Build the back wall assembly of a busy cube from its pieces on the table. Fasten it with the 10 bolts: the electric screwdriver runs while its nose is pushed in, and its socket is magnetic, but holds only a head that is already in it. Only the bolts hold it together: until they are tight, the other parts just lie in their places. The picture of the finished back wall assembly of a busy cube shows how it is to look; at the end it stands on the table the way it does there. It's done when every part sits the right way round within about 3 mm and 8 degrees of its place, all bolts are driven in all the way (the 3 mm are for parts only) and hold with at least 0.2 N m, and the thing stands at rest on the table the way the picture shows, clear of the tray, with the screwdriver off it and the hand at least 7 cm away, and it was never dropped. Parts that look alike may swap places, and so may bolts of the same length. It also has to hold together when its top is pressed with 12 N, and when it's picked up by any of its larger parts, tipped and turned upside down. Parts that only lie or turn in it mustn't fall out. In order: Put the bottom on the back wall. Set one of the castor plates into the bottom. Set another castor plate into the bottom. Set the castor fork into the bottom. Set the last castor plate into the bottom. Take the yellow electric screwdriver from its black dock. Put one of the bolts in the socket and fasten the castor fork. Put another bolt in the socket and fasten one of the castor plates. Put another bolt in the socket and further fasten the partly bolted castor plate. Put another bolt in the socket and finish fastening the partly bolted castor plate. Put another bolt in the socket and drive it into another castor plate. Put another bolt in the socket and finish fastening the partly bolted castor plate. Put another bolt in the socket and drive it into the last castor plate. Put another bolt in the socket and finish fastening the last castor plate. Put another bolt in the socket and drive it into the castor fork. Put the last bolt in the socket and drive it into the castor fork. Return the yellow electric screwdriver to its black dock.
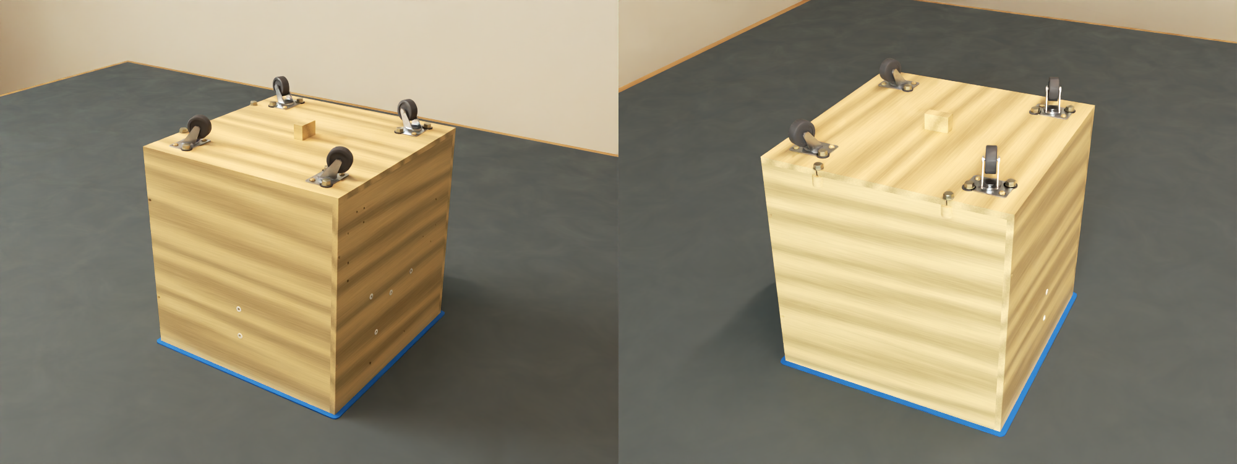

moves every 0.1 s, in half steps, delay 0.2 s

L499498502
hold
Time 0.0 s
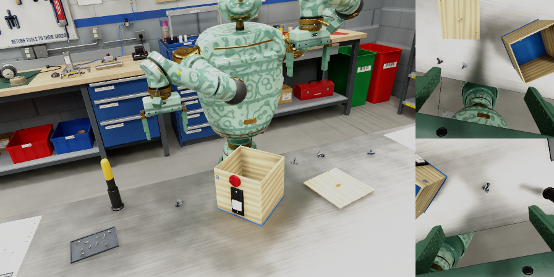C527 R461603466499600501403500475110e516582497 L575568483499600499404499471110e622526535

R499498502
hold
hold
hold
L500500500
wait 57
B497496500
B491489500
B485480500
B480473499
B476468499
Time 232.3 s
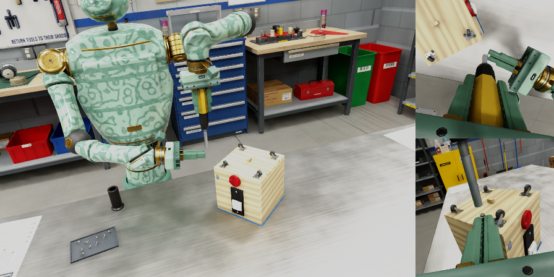C527 R487624469599511508508501400001e369618497 L491587468498600500404498471028e529532529

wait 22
L497496501
L494498500
L488498498
L488500498
L490502497
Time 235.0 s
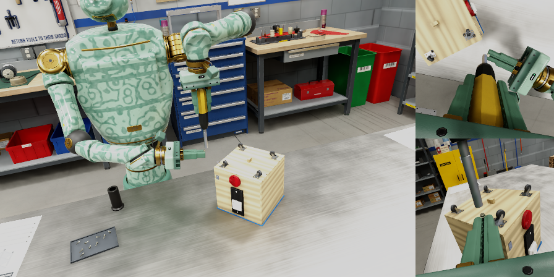C527 R487624470599511508508501400001e369618497 L491587468498600500404498471028e529531529

R499498502 L494504498
L497504501
L499504502
L499504502
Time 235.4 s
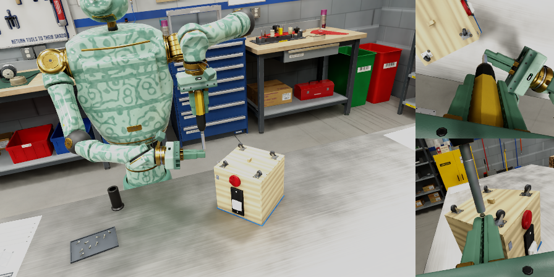C527 R487624470599511508508501400001e369618497 L489588467498600500404499471028e528532527

L499506502
L499508502
L499508502
L501508503
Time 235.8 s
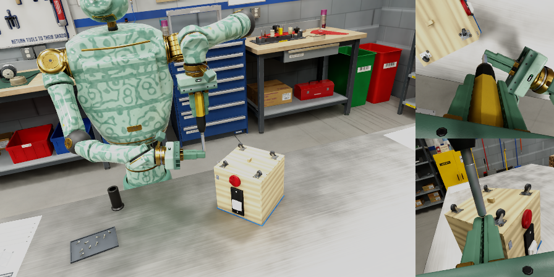C527 R487624470599511508508501400001e369618497 L489589467498600500404498471028e528532527

hold
hold
L497504501
hold
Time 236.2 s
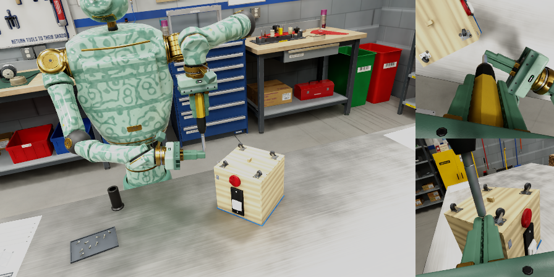C527 R487625470599512508508501400001e369618497 L489590467498600500404498471028e528533527

hold
L498502499
L500500500
L499498502
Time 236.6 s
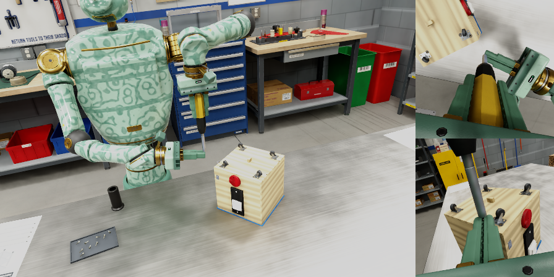C527 R487624470599512508508501400001e369618497 L489590467499600500404499471028e528533527

L499496502
L497494503
hold
L497498501
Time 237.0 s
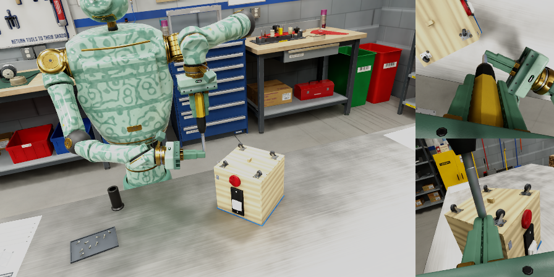C527 R487624470599511508508501400000e369618497 L489589467499600500404499471028e528532527

hold
hold
hold
L499496502
L499494502
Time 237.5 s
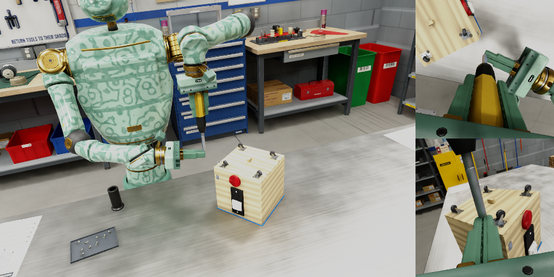C527 R487624470599511508508501400000e369618497 L489589467499600500404499471028e528532527

hold
hold
hold
hold
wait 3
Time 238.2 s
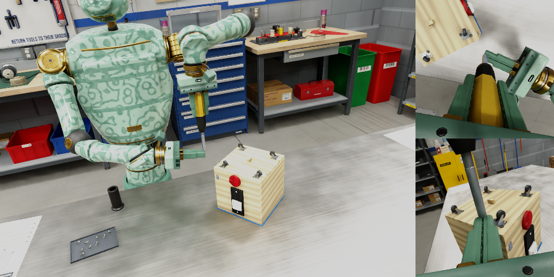C527 R487624470599511508508501400000e369618497 L489589467499600500404499471028e528532527

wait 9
R500500500500500500514
R500500500500500500509
hold
R499498502
hold
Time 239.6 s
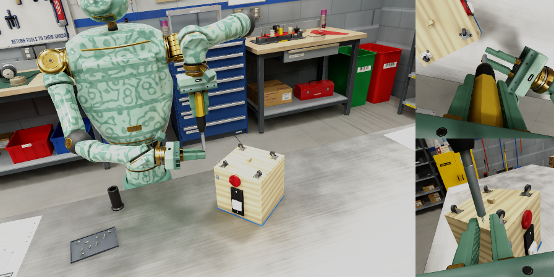C527 R487624469599511508508501400012e369618497 L489589467498600500404498471028e528532527

hold
R497498501
R490498499 L499496502
R478500497501500503500
R463506493508500507500e458498479 L502494501
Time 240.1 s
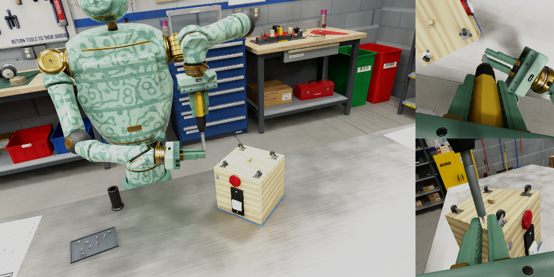C527 R487624470599511508508501400009e369618497 L489589467498600500404498471028e528532527

R446512485519502514500 L511492499
R432522477532506525500 L530494499
R423532472544512534500 L552496499
R420536469550516543500 L578498499
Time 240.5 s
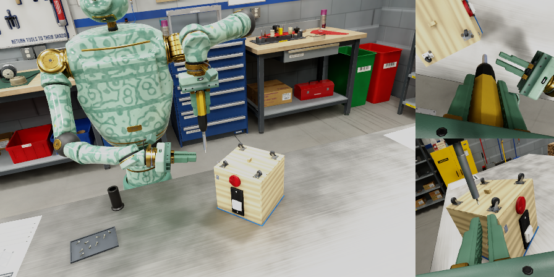C527 R478626467598518508506512401009e360618493 L491588467498600500404498472028e528532528

R418538468553520546500 L592498499
R414540465553524546500 L597500497
R411540464553528546500 L598500495
R410536466550534547500 L597502497
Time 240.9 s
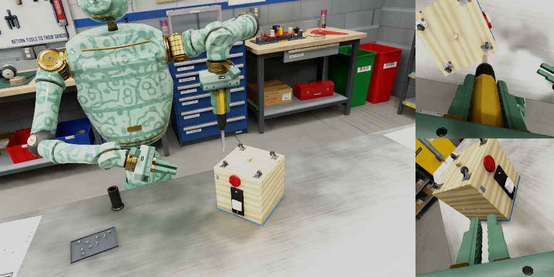C527 R461634460590544507484546413009e345610482 L508588466498600500404498472028e532535533

R412536467547538546500 L597502497
R411538464542542546500 L601504498
R409538463540544546500 L597508497
R406538465536548545500 L589514498
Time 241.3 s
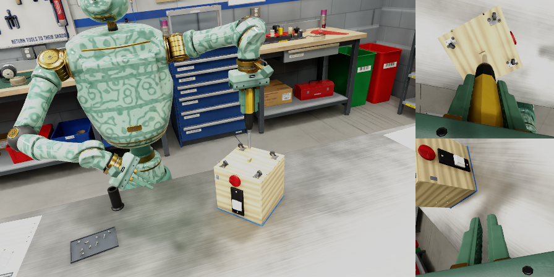C527 R442642452573568506446562443009e335601476 L530589465497600500404498472028e535539537

R407536469533550544500 L572518497
R405538469528554544500 L551520499
R405538469524556545500 L530522499
R409538468520558544500 L511518499
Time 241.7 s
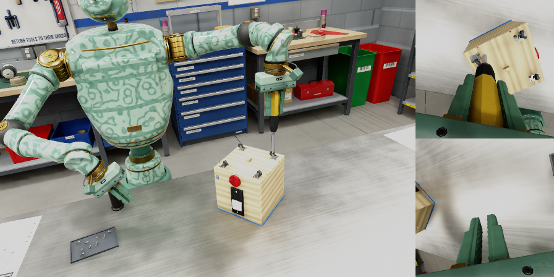C527 R422650444549587504414549484009e329593473 L548593464498600500404498471028e536543536

R412540467516560543500 L500512500
R412542467510560541500
R414542467507556540500
R420540469503544532500
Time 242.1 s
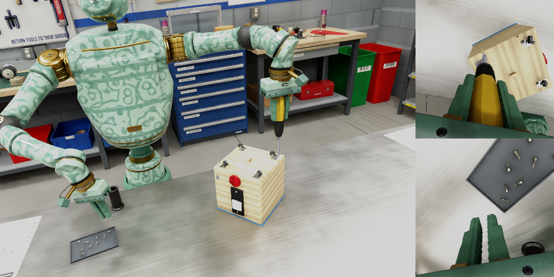C527 R403660436521598502407520530009e328588470 L550597464498600500404498471028e536545535

R430536474500530521500
R449528482501516511500
R468518488501506504500
R485508495
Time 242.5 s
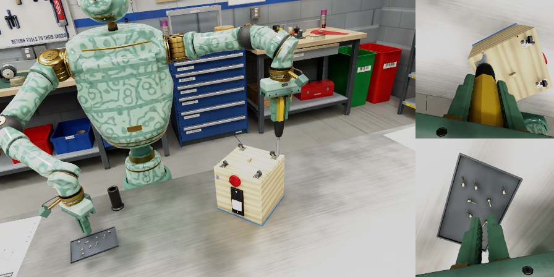C527 R386669430502600501417501556009e329588470 L550597464498600500404498471028e536545535

hold
hold
hold
hold
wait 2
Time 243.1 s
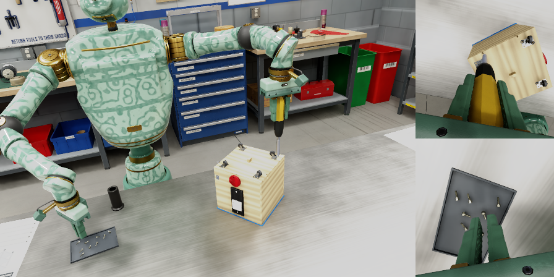C527 R383670429501600501418500557009e328589471 L550597464498600500404498472028e536545535

hold
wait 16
L501500503
L503502503
L503506503
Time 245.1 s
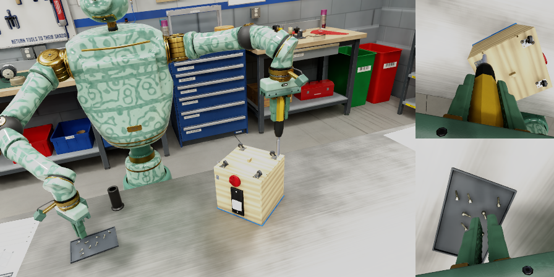C527 R383670429501600501418500557009e328589471 L550597464498600500404498472028e536545535

L503508503
L501508503
L499508502
L499506502
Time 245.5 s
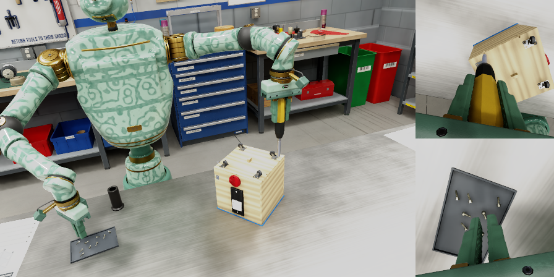C527 R383670429501600501418500557009e328589471 L551599464498600500404498472028e536546536

L499506502
L499506502
L499508502
L499506502
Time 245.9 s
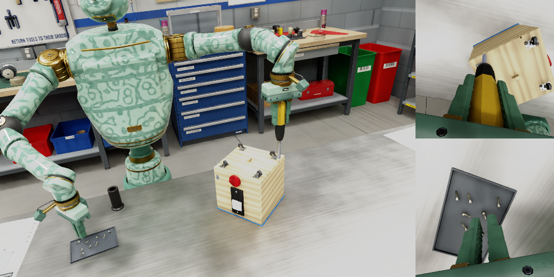C527 R383670429501600501418500557009e328589471 L551601464498600500404498471028e536547536

L499504502
L499496502
hold
hold
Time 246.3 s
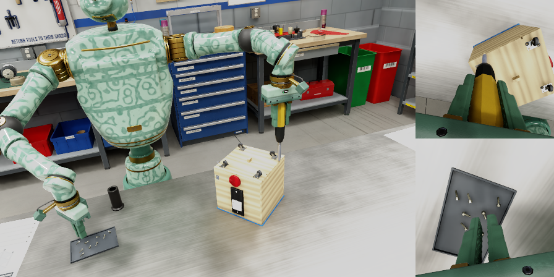C527 R383670429501600501418500557009e328589471 L551602465498600499404498471028e536547536

hold
hold
hold
hold
L499502502
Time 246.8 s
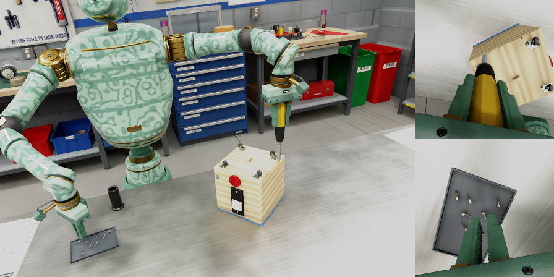C527 R383670429501600501418500557009e328589471 L551602465498600499404498471028e536547536

L499510502
L499516502
L501514503
hold
L501508504
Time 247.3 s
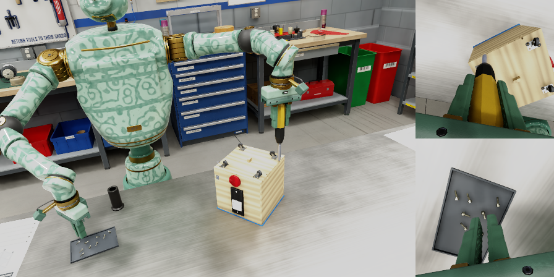C527 R383670429501600501418500557009e328589471 L551603465499600499404498472028e536548536

L499508502
L497508501
L498508499
L501508498
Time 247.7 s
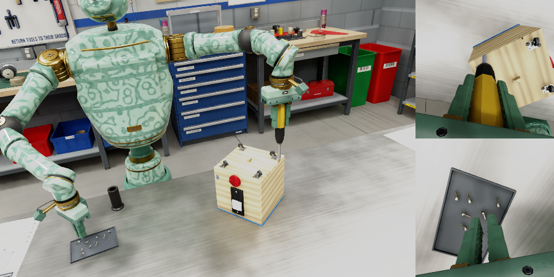C527 R383670429501600501418500557009e328589471 L551603465499600499404498471028e537548536

L502508501
L503508503
hold
L499508502
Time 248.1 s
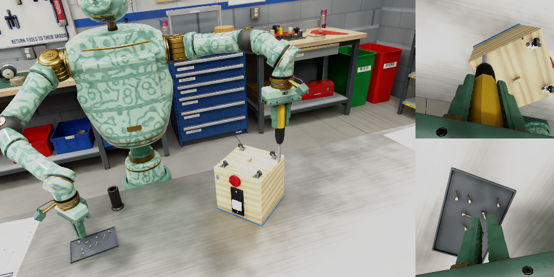C527 R383670429501600501418500557009e328589471 L551603464498600500404498471028e536548535

hold
hold
hold
hold
